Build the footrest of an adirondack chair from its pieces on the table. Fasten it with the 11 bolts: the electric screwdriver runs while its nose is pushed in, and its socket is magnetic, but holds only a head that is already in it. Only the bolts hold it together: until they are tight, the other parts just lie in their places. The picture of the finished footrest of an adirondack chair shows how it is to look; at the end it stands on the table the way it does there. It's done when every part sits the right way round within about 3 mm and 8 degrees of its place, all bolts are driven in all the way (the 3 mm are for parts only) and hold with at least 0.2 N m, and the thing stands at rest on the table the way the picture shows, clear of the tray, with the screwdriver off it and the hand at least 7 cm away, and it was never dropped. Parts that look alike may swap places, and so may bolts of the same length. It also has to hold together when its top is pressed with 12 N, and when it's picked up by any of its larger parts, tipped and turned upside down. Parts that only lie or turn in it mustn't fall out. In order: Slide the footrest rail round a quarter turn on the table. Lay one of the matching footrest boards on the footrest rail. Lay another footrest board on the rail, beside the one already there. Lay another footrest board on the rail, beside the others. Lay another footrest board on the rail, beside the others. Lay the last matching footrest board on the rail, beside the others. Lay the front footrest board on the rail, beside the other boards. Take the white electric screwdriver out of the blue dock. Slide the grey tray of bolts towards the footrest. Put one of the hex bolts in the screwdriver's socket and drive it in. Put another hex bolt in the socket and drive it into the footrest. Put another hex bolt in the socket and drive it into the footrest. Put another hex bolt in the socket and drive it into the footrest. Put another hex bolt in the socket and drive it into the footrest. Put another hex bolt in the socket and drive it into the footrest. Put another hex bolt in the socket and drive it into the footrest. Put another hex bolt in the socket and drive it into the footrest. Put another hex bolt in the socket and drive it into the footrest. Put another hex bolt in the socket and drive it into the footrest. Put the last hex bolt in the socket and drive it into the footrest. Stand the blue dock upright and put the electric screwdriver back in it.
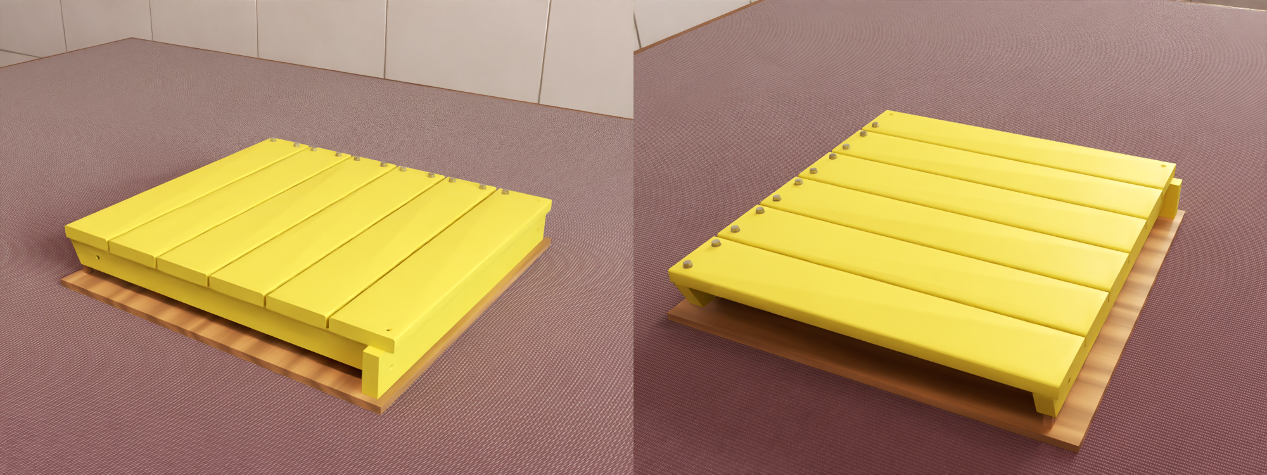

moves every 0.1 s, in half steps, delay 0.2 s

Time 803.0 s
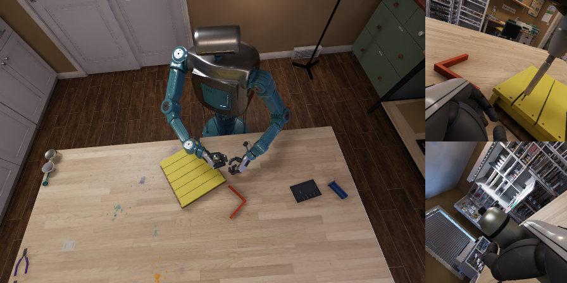C563 R506731342599498512512501401000t535563603i520537569m506536568e425732426 L506778349415551516508483598002t518466606i518440607m507456574e590761425

hold
hold
hold
Rm500510488
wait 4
Ri501508488
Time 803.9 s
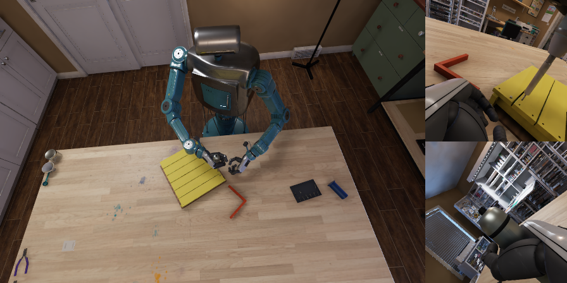C563 R506731342599498512512501401000t535563603i520537569m506536568e425732426 L506778349415551516508483598002t518466606i518440607m507456574e590761425

hold
hold
hold
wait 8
Rm499510488
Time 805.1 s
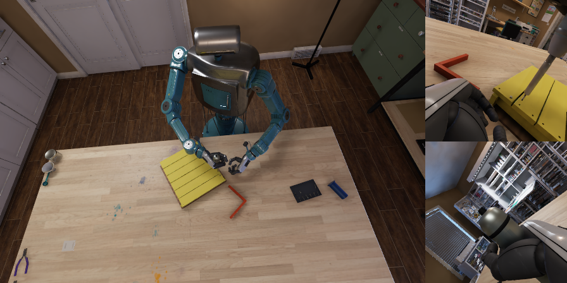C563 R506731342599498512512501401000t535563603i520537569m505536568e425732426 L506778349415551516508483598002t518466606i518440607m507456574e590761425

hold
hold
hold
Rm500510488
hold
hold
Rm501510488
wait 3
